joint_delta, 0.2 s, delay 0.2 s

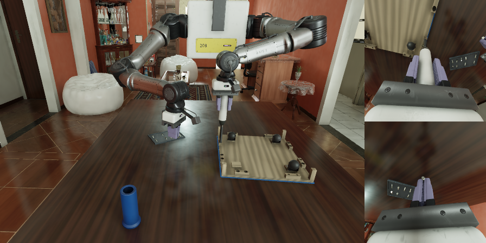R joints 51 36 -68 93 -121 93 -10, 512 -201 83, -5 -6 -100, 88 -48 -2, 2. L joints 88 15 -107 100 84 -73 -93, 463 -5 183, 2 0 -100, 0 -100 0, 30. Torso joints 376. Base. Camera 1295 -159 466, -92 -1 -39, -1 100 1

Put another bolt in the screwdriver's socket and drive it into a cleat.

R467519571469595305268499 L495502500500495509499471 B500500500
